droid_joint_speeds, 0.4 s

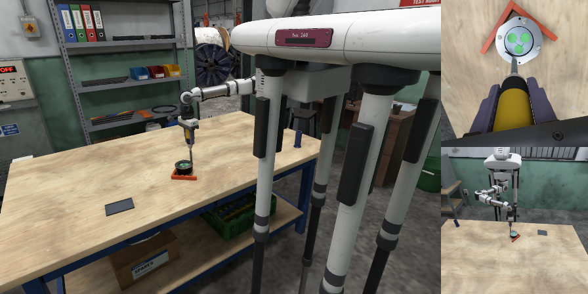R joints 40 95 -93 113 -87 85 -23, 677 128 185, 0 -1 -100, 99 11 0, 33. Torso joints 687. Base. Camera -361 636 678, 75 -50 -42, -56 -83 -2

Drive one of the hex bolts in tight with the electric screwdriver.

[0.00, 0.00, -0.01, 0.00, 0.00, 0.00, 0.00, 1.00, 0.000, 0.000, 0.000, 0.000]
